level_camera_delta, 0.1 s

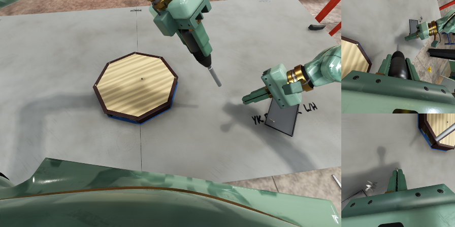R 253 403 243, -55 83 7, -61 -46 65, 2. L 66 232 278, 56 82 -8, 56 -45 -70, 36. Base. Camera 488, 0 90 43, 100 0 0

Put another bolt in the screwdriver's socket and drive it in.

R475493508476535514498 L500500500500500500478 B500500500
